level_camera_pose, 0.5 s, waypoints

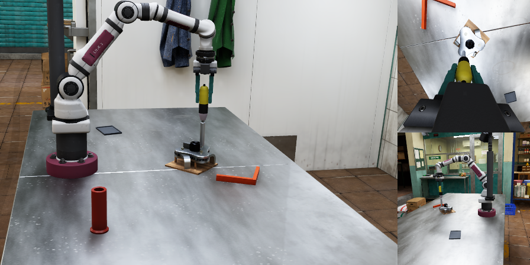R 35 397 1794, 1 100 1, -100 1 2, 33. Camera 1391, 1 28 96, 100 -4 0
R509599699501600501400501502033

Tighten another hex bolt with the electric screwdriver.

R509600699500600501400500502000
